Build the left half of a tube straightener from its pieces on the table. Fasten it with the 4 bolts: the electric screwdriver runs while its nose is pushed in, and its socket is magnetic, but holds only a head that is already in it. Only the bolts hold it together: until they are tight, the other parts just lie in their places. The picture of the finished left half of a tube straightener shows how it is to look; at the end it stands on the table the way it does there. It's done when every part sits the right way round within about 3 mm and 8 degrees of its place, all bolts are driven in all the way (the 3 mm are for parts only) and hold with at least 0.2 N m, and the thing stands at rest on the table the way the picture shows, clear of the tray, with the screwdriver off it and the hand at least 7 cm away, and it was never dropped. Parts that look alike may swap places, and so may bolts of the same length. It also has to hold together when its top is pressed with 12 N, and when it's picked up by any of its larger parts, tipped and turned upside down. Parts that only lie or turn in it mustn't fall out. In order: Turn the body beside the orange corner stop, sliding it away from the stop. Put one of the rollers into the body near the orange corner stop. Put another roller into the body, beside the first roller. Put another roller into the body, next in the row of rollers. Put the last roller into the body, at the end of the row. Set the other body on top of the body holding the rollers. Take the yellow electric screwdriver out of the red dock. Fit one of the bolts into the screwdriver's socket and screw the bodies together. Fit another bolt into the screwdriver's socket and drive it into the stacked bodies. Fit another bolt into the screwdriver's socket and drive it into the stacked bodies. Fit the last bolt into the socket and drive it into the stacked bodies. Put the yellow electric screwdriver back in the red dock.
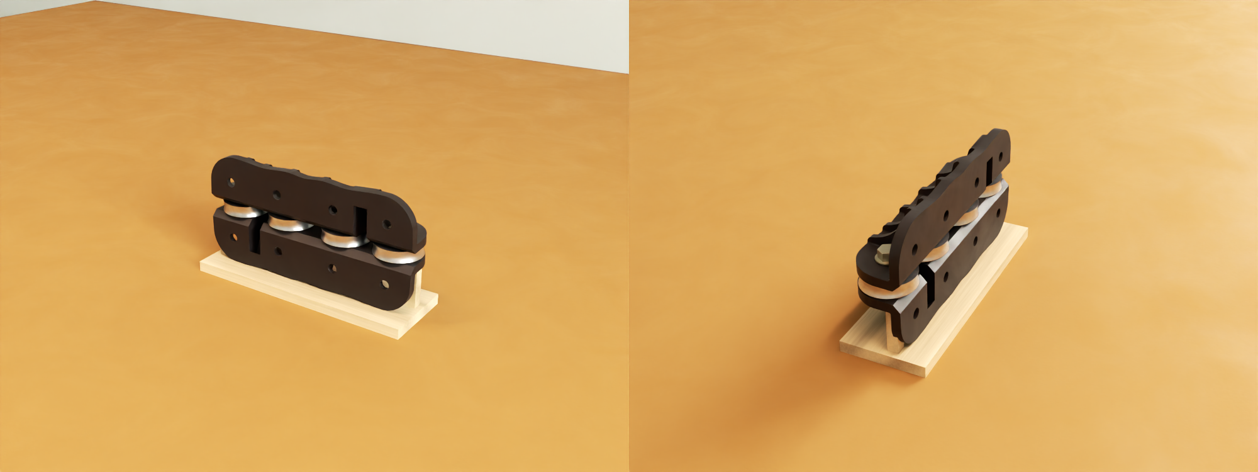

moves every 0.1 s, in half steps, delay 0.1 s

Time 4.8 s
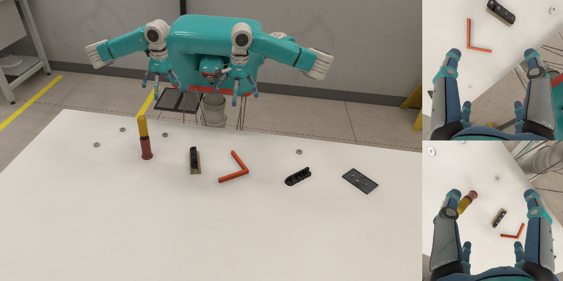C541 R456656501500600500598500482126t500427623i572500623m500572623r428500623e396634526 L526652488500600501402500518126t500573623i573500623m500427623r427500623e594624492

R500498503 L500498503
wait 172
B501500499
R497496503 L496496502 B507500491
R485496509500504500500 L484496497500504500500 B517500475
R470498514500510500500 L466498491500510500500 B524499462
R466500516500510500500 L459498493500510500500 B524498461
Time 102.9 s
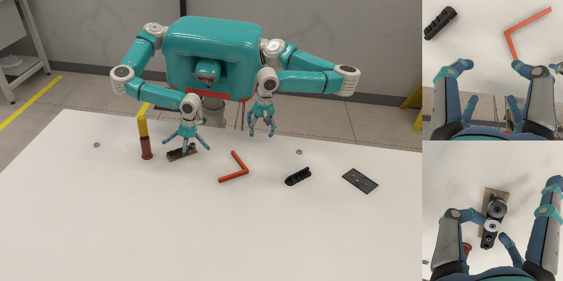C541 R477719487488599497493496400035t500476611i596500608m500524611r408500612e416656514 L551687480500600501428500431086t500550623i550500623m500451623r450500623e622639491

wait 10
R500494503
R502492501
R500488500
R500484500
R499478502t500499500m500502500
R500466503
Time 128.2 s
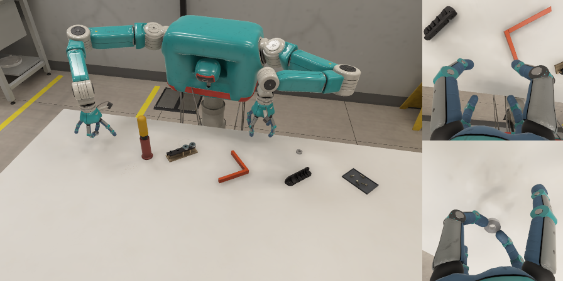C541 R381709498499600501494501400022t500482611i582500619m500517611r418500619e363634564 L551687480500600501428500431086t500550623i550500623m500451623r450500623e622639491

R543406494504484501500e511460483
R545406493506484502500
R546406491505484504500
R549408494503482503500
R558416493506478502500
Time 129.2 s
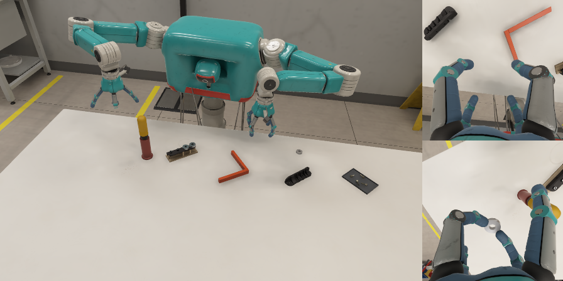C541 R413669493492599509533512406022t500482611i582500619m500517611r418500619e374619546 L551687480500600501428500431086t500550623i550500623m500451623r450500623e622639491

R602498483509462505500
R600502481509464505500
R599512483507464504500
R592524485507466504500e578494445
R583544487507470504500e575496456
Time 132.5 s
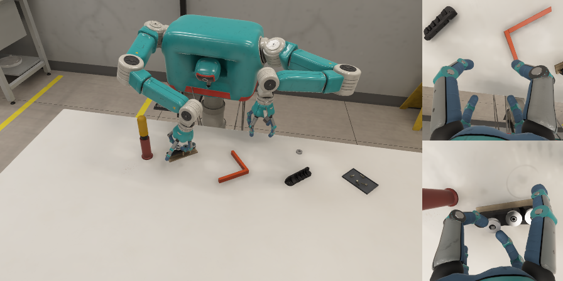C541 R470715482473595514584531455022t500482611i582500619m500517611r418500619e425642511 L551687480500600501428500431086t500550623i550500623m500451623r450500623e622638491

hold
hold
hold
hold
hold
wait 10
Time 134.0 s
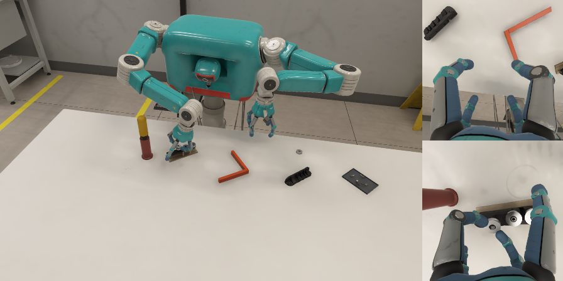C541 R470715482473595514584531455022t500482611i582500619m500517611r418500619e425642511 L551687480500600501428500431086t500550623i550500623m500451623r450500623e622638491

hold
hold
hold
hold
hold
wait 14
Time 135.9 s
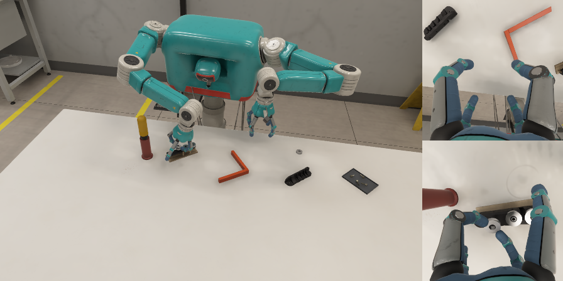C541 R470715482473595514584531455022t500482611i582500619m500517611r418500619e425642511 L551687480500600501428500431086t500550623i550500623m500451623r450500623e622638491

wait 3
R500498503497498500500
R502502504493496502500
R502506504493498502500
R503506503496498502500
R500504503
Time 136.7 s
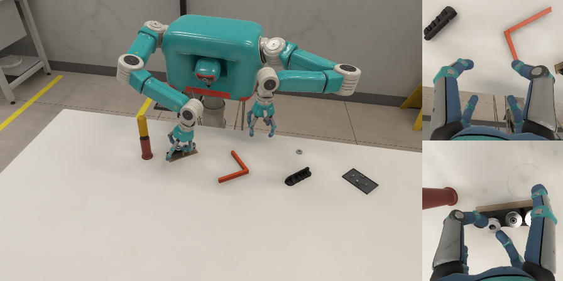C541 R470716482472595511584530455022t500482611i582500619m500517611r418500619e425642511 L551687480500600501428500431086t500550623i550500623m500451623r450500623e622638491

hold
R499500502
hold
R499496502
R497496503
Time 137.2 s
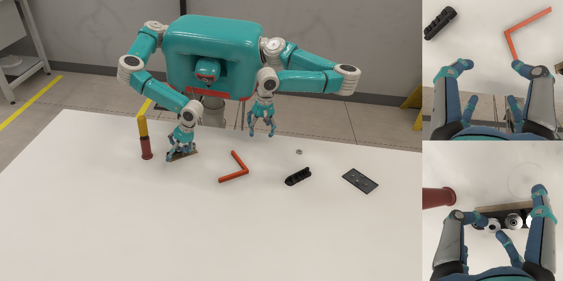C541 R470717483471595510584530456022t500482611i582500619m500517611r418500619e425643511 L551687480500600501428500431086t500550623i550500623m500451623r450500623e622638491

R497496503498500496500
R496498505490500484500e462492505
R495498503486500473500
R495498503486500470500
R497500503487502474500m500496498
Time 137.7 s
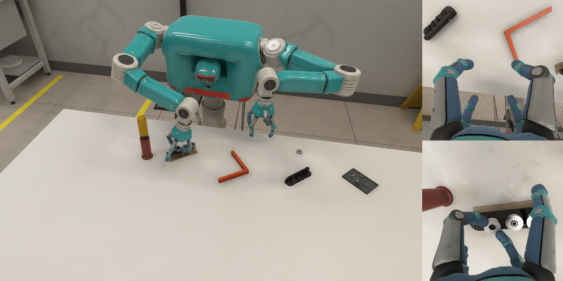C541 R469718483481598504587518454021t500482611i582500619m500516610r418500619e418642512 L551687480500600501428500431086t500550623i550500623m500451623r450500623e622639491

R499504504491500485500 L502498501
R500504503495500491500t500502499m500498499
Rt500501500m500499500
Rt500498500i501500499m500502500r499500499
Rt500497500m500504500
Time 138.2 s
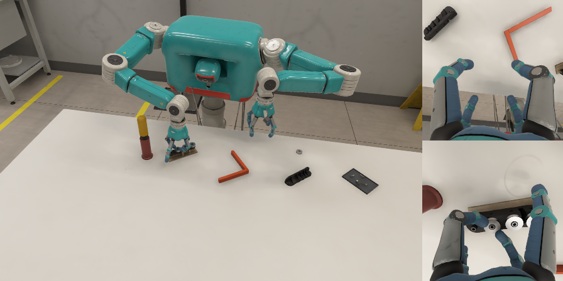C541 R469719483496600497588503453020t500482611i582500619m500516610r418500619e409644515 L551687480500600501428500431086t500550623i550500623m500451623r450500623e622639491

Rt500495500m500506500
R500496500t500495500i506500496m500507500r494500497
Ri509500494m500505501r493500496
Ri510500493m500504501r492500495
Ri508500494r492500494
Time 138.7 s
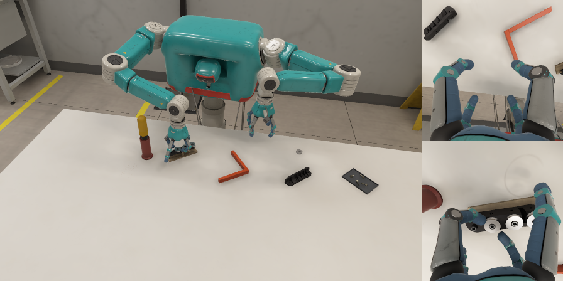C541 R469719483496600497588503453032t500477611i587500615m500522610r413500616e409644515 L551687480500600501428500431086t500550623i550500623m500451623r450500623e622639491

Ri505500496r493500494
Ri504500497
hold
hold
Rr499500499
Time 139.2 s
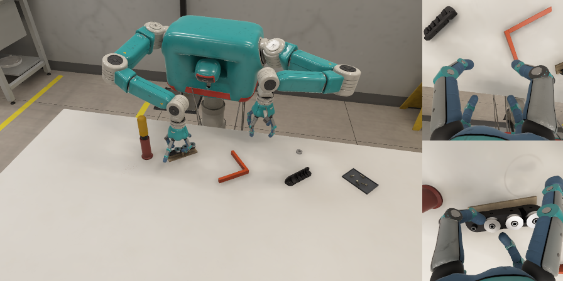C541 R469719483495600497588503453035t500476611i596500608m500524611r405500609e409644515 L551687480500600501428500431086t500550623i550500623m500451623r450500623e622639491

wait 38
Lt500504501i507500500m500496501r493500500
Lt500511502i519500499m500489502r481500499
Lt500517502i537500491m500482501r466500494
Lt500518499i535500489m500481499r467500491
Li528500487r473500488
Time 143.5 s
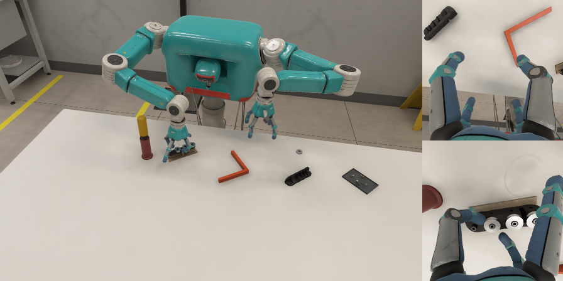C541 R469719483495600497588503453035t500476611i596500609m500524611r404500608e409644515 L551687480500600501428500431113t500563625i574500621m500437625r426500622e622639491

Lt500507498i515500491
Li508500494r492500493
Lr495500496
Lr497500497
hold
Lr497500497
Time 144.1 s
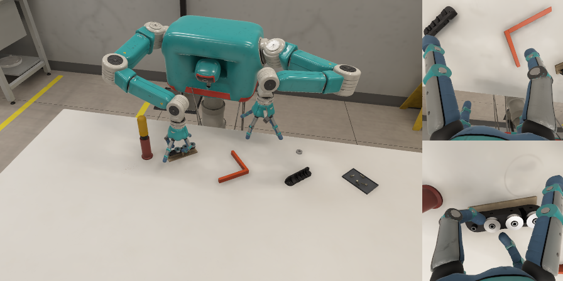C541 R469719483495600497588503453035t500476611i596500609m500524611r404500608e409644515 L551687480500600501428500431126t500573623i596500609m500428623r407500611e622639491

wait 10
L502498501t500496500m500503500r497500497
L516504503t500494500m500505500
R500494503 L533510504t500492500m500508500
R500490503 L546514504t500488500m500511500
R500488500 L550518502t500489500m500511500
R500484500 L553520502t500492500m500511500
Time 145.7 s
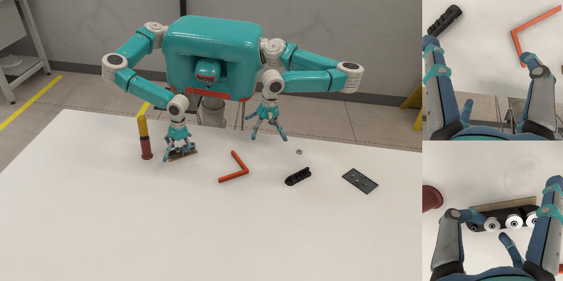C541 R469718483495600497588503453035t500476611i596500609m500524611r404500608e409644515 L557690480500600501428500431114t500564623i596500609m500436624r407500611e628637496

R502476501t500499500m500501500 L554520503t500495500m500511500
R500464503 L560522505t500496500m500511500
R497450503 L568524509t500495500m500511500
R490430510t500499500m500501500 L575528515t500493500m500511497
R480412515 L583534522t500492500m500511493
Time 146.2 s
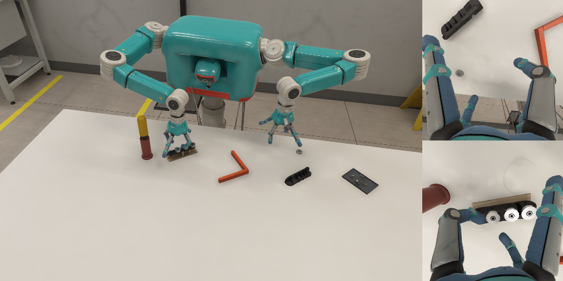C541 R469711483495600497588503453037t500475611i596500609m500525611r404500608e408640515 L573697481500600501428500431088t500553623i596500609m500452624r407500611e638631510

R474404520e466440519 L587536527t500492500m500512490
R469402522 L586536531t500492498m500512490
R464402525501500498500 L577538532t500492496m500511494
R459406528 L567542529t500490493m500504497
R447416534501500498500 L548542521t500488490m500503499
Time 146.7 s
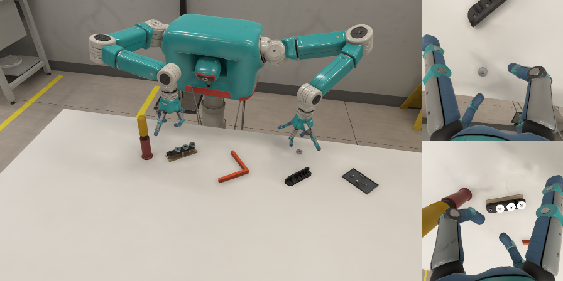C541 R461687488496600497588502453038t500474611i596500609m500525611r404500608e399625521 L595708488500600500428500431057t500541622i596500609m500470612r407500611e642615527

R435430542 L528542513t500488491m500502499
R422454548501500498500e433472566 L511536506t500492495m500501499
R415476550 L500526503t500500502i499500501m500505498r498500498
R413494550503500497500 L499514502i496500503m500508497r501500500
R414506551 Lt500502502i493500505r503500503
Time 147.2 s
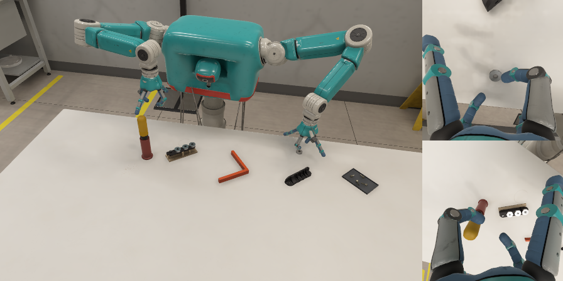C541 R443672499498600498588501453038t500474611i596500609m500526611r404500608e382617537 L602719490500600500428500431040t500527612i596500609m500474611r407500611e642617527

R419524555503500500500 Lt500499498i494500505r504500503
R426534556503500500500 Lt500497497i504500497m500495502r494500495
R438542550 Lt500496497
R452542543501500498500 Lr494500495
R464536535 Lr497500497
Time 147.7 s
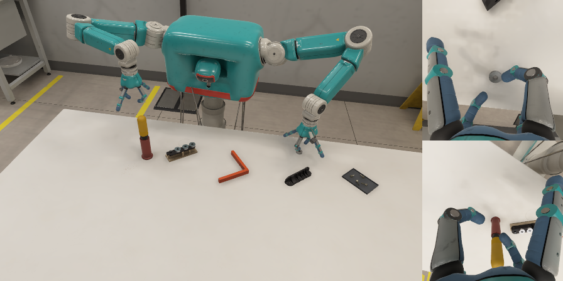C541 R422679513499600499588500453038t500474611i596500609m500526611r404500608e367620559 L602719490500600500428500431037t500527612i594500611m500477610r407500611e642618527

R474528528
R487516515
hold
R500498500
R500496500
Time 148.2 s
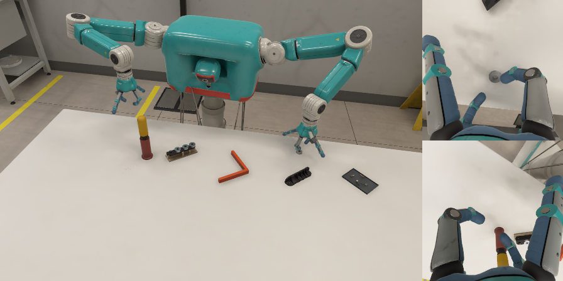C541 R417686519500600500588500453038t500474611i596500609m500526611r404500608e363623567 L602719490500600500428500431038t500525611i596500609m500474611r404500609e642618527

hold
hold
hold
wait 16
L499500502
L499504502
